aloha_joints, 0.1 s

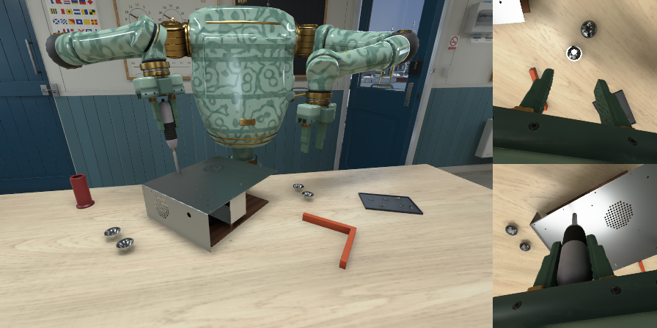R joints 73 66 -73 135 -132 107 1, 343 -241 250, 3 10 -99, -54 84 7, 31. L joints 85 43 -99 121 106 -95 135, 369 158 176, -4 -2 -100, -47 88 0, 54. Torso joints 371. Base. Camera 981 -118 364, -93 13 -35, 14 99 -1
[1.482, 0.753, -1.729, 2.103, 1.853, -1.662, 2.362, 0.49, 1.281, 1.152, -1.271, 2.358, -2.307, 1.868, 0.021, 0.28, 0.371, 0.000, 0.000, 0.000]

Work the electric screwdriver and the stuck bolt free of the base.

[1.482, 0.752, -1.729, 2.103, 1.854, -1.663, 2.362, 0.49, 1.283, 1.149, -1.274, 2.354, -2.307, 1.874, 0.017, 0.18, 0.371, 0.000, 0.000, 0.000]
